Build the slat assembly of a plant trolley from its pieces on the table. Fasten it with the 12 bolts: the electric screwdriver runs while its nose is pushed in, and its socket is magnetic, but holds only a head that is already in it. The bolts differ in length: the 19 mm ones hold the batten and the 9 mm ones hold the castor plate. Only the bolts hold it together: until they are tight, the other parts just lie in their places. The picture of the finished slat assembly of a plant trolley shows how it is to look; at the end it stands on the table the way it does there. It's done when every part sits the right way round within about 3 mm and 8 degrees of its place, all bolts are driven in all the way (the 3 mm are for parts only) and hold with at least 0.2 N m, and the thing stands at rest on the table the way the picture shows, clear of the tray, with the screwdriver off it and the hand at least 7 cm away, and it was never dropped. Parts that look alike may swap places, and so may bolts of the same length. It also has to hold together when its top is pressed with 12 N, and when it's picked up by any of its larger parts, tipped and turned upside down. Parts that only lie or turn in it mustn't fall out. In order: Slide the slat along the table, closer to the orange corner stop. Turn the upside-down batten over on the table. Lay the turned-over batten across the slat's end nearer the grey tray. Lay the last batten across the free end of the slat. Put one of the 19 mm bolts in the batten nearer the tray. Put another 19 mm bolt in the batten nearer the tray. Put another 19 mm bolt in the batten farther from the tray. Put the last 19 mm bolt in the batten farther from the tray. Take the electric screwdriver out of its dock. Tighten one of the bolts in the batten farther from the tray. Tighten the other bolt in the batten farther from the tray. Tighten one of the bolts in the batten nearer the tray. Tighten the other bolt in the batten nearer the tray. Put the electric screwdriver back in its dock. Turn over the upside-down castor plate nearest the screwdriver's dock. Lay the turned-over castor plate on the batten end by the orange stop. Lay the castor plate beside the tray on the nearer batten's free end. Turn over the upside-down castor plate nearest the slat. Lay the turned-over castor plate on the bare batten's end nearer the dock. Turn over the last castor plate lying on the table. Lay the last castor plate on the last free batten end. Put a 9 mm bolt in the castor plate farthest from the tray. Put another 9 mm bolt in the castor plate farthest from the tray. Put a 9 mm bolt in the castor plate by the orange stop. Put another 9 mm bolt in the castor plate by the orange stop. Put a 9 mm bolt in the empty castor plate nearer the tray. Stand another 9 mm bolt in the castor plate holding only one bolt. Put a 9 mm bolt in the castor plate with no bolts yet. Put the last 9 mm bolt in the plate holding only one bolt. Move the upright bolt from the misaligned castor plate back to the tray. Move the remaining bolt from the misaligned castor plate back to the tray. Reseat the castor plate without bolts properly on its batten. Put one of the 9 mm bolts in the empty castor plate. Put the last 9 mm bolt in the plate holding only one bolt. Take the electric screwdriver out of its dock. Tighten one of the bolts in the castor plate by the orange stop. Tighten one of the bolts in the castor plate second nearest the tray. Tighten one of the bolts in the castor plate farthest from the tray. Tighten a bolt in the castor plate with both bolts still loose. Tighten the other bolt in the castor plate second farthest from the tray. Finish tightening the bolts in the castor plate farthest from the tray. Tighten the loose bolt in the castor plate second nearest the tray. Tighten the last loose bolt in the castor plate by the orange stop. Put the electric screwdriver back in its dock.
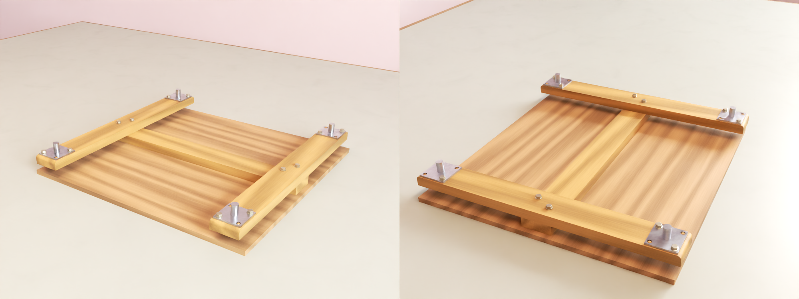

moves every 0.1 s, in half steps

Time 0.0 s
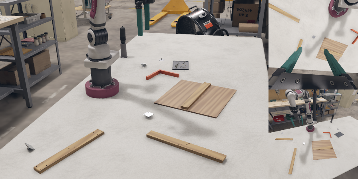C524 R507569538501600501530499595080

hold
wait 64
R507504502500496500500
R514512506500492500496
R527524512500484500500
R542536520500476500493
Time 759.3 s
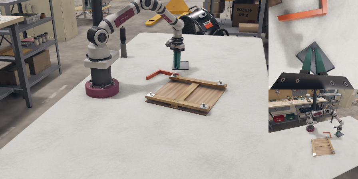C524 R557661683499600501436499577011

hold
R500500500500498500489
hold
hold
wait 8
R500498500
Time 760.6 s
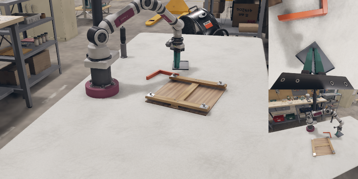C524 R557661683499600501436499577006

R500496500
R500492500500498500500
R500490500500492500500
R500490500500482500500
R501492502500470500500
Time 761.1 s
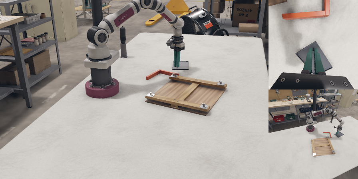C524 R557658683499600501429499570006

R501494502500460500500
R500496500500452500500
R500498500500448500500
R500498500500446500500
R500498500500446500500
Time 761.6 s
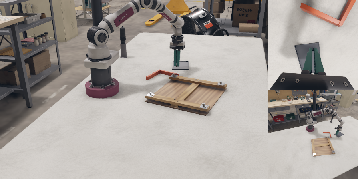C524 R557658684499600500405499531006

R500500500500446500500
R500500500500446500500
R500500500500446500500
R500502500500446500500
R502502499500446500500
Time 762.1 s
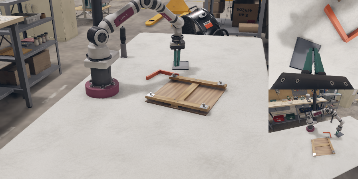C524 R557658684499600500402499481006

R502502499500452500500
R500504500500462500500
R501506502500472500500
R501508502500484500500
R500508500502492499500
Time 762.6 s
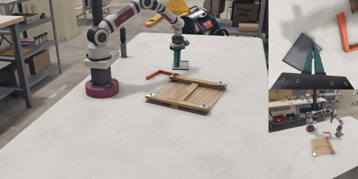C524 R557659684499600500411499455006

R500506500
R500504500
R500504500
hold
hold
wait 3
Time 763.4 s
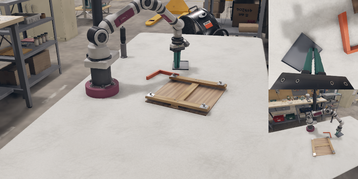C524 R557660684499600501411500455006

R500500500498500501515
R500500500498500501506
R500500500500500500500
hold
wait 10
R500498500
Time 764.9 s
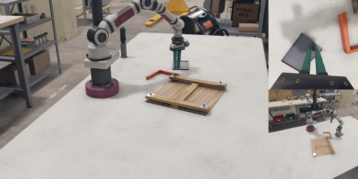C524 R557660684499600500411499455012

R498494501500500500504
R500488500495500497500
R502482499487500493500
R501480497476500489500
R501482496464500484503
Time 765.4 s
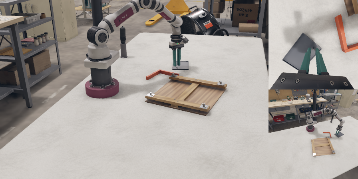C524 R557657683504600491411499455016

R501486496455500478500
R501486496452500475503
R503488495450500476500
R503492497448500474500
R502494499452500475500
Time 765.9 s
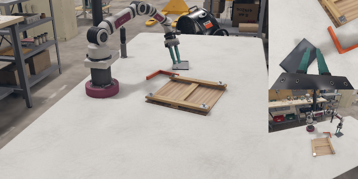C524 R557653682524584451411499455022

R500496500458498480503
R499498498468498485500
R497500499477500488500
R498502501487500493500
R498502501495500497500
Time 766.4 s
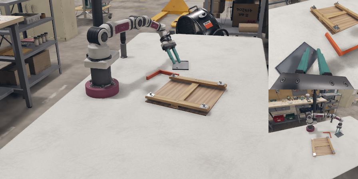C524 R557653682534565432411500455025

R499502498
hold
hold
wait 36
R500500500500500500497
R502502499
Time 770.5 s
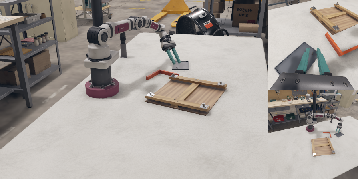C524 R557653682534565432411500455022

R503506501500500500493
R503508501
R503510501500500500497
R503512501
R503514501
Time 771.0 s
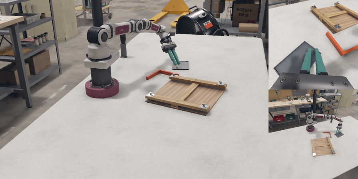C524 R558655682534565432411500455012

R500516500
R499514498
R500512500
R500510500
R500508500
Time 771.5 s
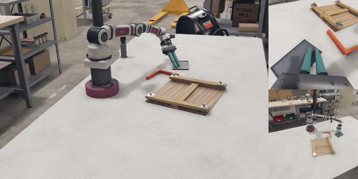C524 R558659682534565432411500455012

R500506500
R501504502
hold
R500502500
hold
hold
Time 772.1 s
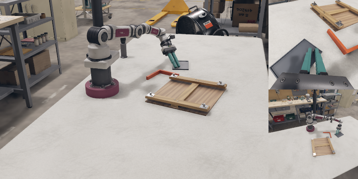C524 R558659682534565432411500455012

hold
hold
hold
hold
hold
hold
hold
hold
R500502500500500500488
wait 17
R500498500
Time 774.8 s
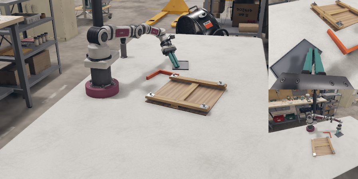C524 R558659682534565432411500455006

R499490498
R501478496
R502466493501502497500
R503460482504510492500
R502458468507518487500
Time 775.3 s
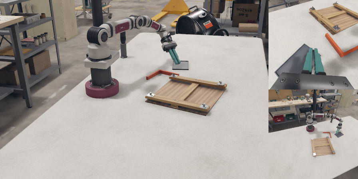C524 R559652679534565432409504459006

R503464451510526480500
R504468434514534472500
R503474424516540470500
R501478422516542470500
R499480423515544468500
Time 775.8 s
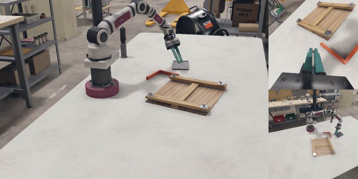C524 R560645661528567431406532492006

R495482424515544468500
R493482425515544468500
R491482425515544468500
R488484428515544468500
R487486433515546468500
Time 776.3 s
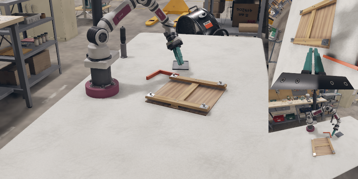C524 R557640642521570432424556534006

R485488433513546469500
R481490433513546469500
R478494436514546470500
R476496438514546470500
R476494443512548471500
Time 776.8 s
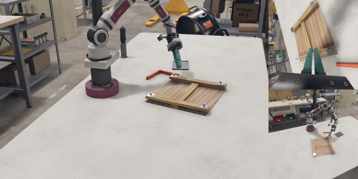C524 R552638625513575435463565567006

R474494445512548471500
R473494448512548471500
R472496450510546472500
R470496451511548474500
R468498451511548474500
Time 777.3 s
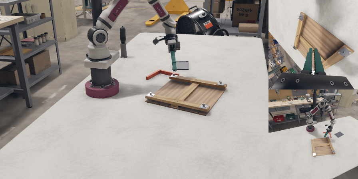C524 R545637611506580440513559579006

R469500455509548474500
R470500457509548474500
R468500460509550474500
R466502460509550474500
R465502463507550477500
